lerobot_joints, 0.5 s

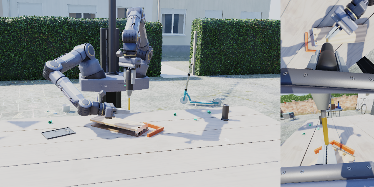R joints 37 91 46 67 9 55 60, 555 -16 109, 0 99 -16, 100 0 0, 2. L joints -41 57 -31 66 7 68 -35, 555 -5 273, 0 0 -100, -80 -59 0, 36. Torso joints 585. Base. Camera 1902 -309 538, -94 25 -23, 25 97 2
{"right_j1.pos": 36.8, "right_j2.pos": 91.0, "right_j3.pos": 46.5, "right_j4.pos": 66.5, "right_j5.pos": 8.5, "right_j6.pos": 55.2, "right_j7.pos": 59.9, "right_grip.pos": 2, "left_j1.pos": -41.1, "left_j2.pos": 57.4, "left_j3.pos": -30.9, "left_j4.pos": 65.9, "left_j5.pos": 7.5, "left_j6.pos": 68.3, "left_j7.pos": -35.3, "left_grip.pos": 33, "t1.pos": 584.6, "forward.pos": 0.0, "left.pos": 0.0, "turn_left.pos": 0.0}

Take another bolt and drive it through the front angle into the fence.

{"right_j1.pos": 36.9, "right_j2.pos": 90.9, "right_j3.pos": 46.5, "right_j4.pos": 66.7, "right_j5.pos": 8.6, "right_j6.pos": 55.1, "right_j7.pos": 60.0, "right_grip.pos": 0, "left_j1.pos": -43.8, "left_j2.pos": 58.4, "left_j3.pos": -35.3, "left_j4.pos": 66.5, "left_j5.pos": 11.4, "left_j6.pos": 68.2, "left_j7.pos": -15.1, "left_grip.pos": 18, "t1.pos": 584.7, "forward.pos": 0.1, "left.pos": 0.1, "turn_left.pos": 0.0}
